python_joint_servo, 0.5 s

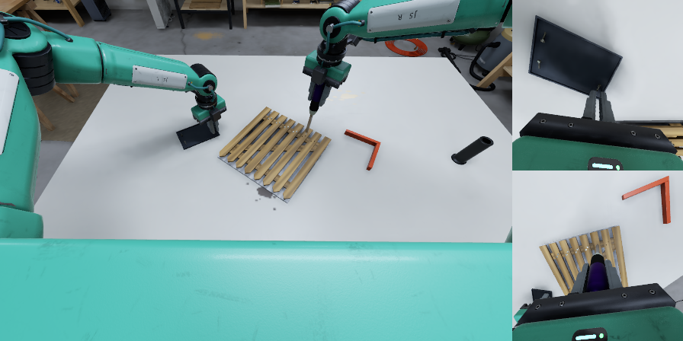R joints 116 30 -127 92 -67 68 90, 637 -182 194, 0 0 -100, -64 -77 0, 29. L joints 98 24 -127 81 -76 58 93, 661 166 30, 0 0 -100, 68 -73 0, 7. Torso joints 595. Base. Camera 125 0 610, 52 0 -86, 1 -100 0
right.servo_j([2.018, 0.518, -2.211, 1.600, -1.174, 1.182, 1.576])
right.gripper.move(0.029)
left.servo_j([1.705, 0.420, -2.217, 1.411, -1.322, 1.016, 1.630])
left.gripper.move(0.007)
torso.move(0.595)
base.move(0.000, 0.000, 0.000)

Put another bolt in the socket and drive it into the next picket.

right.servo_j([2.004, 0.518, -2.217, 1.602, -1.187, 1.167, 1.580])
right.gripper.move(0.000)
left.servo_j([1.684, 0.418, -2.218, 1.387, -1.327, 1.006, 1.610])
